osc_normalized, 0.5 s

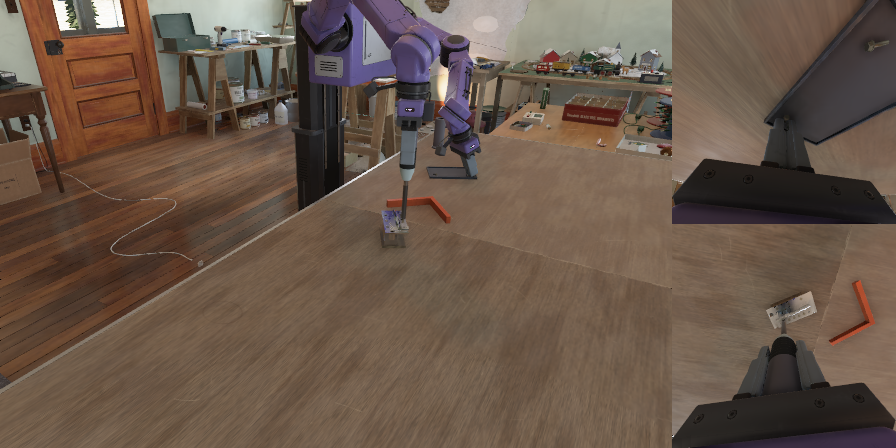R 524 -569 214, 0 0 -100, -36 93 0, 34. L 511 -54 20, 25 34 -91, -80 60 0, 5. Base. Camera 920 -1443 524, -50 74 -45, 83 55 0

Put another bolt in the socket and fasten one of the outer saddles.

[0.000, 0.000, 0.000, 0.000, 0.000, 0.000, 0.98, -0.032, -0.015, -0.007, -0.175, 0.136, -0.001, 0.85, 0.000, 0.000, 0.000]
